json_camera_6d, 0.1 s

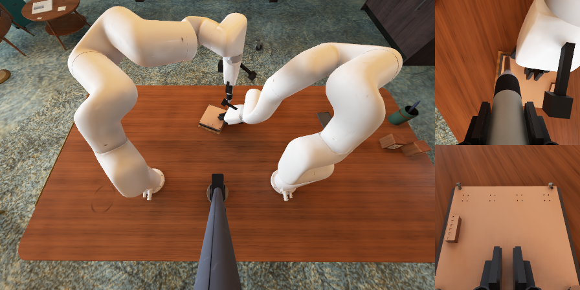R 30 -160 876, -71 -2 71, 40 -83 38, 10. L 60 -280 739, 1 42 91, -27 87 -41, 31. Camera 786, 0 -42 -91
{"right": {"position": [0.030, -0.160, 0.876], "rotation": [-0.583, -0.556, -0.593, 0.404, -0.831, 0.382], "gripper": 0.010}, "left": {"position": [0.060, -0.280, 0.739], "rotation": [0.963, 0.241, -0.118, -0.268, 0.874, -0.406], "gripper": 0.031}}

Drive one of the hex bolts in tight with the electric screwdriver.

{"right": {"position": [0.030, -0.156, 0.879], "rotation": [-0.587, -0.559, -0.586, 0.404, -0.829, 0.386], "gripper": 0.010}, "left": {"position": [0.060, -0.281, 0.738], "rotation": [0.963, 0.241, -0.118, -0.268, 0.874, -0.406], "gripper": 0.000}}
